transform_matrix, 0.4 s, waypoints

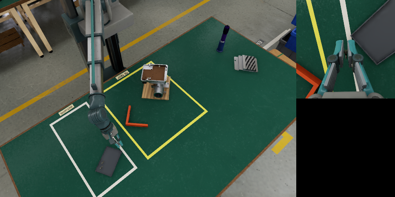R 806 -379 63, 43 9 -90, -14 -98 -17, 7. Base. Camera 1283 -489 1185, -45 31 -84, 62 78 -5
matrix: 0.893 -0.145 0.427 0.806 -0.201 -0.975 0.090 -0.379 0.403 -0.166 -0.900 0.063; gripper: 0.007
base: 0.000 0.000 0.000

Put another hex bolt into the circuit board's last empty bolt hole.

matrix: 0.722 0.287 0.629 0.718 -0.023 -0.899 0.436 -0.261 0.691 -0.330 -0.643 0.103; gripper: 0.000
